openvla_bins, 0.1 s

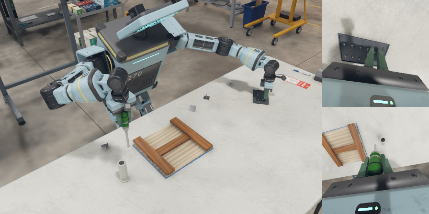R -152 61 1243, 5 80 60, -79 40 -47, 31. L 653 -66 1847, 5 80 60, -26 59 -76, 10. Base. Camera 1122, -4 -80 -60

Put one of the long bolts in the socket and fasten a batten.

128 128 128 128 128 128 1 128 129 129 128 128 128 23 128 128 128
